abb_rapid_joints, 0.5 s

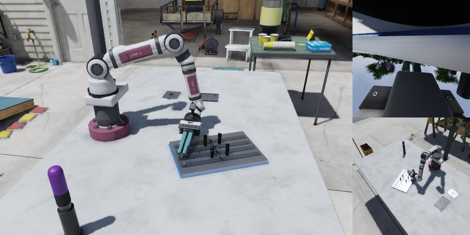R joints -12 68 100 -98 92 -39, 346 -154 797, -8 -96 -28, 100 -9 0, 6. Camera 501 -946 1355, -19 87 -46, 98 20 -3
MoveAbsJ [-12.2,68.1,100.5,-97.6,92.3,-38.8], vmax, fine, tool0;
g_MoveTo 6.0;

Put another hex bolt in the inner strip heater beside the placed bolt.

MoveAbsJ [-12.2,68.6,100.4,-97.6,92.0,-38.3], vmax, fine, tool0;
g_MoveTo 0.0;
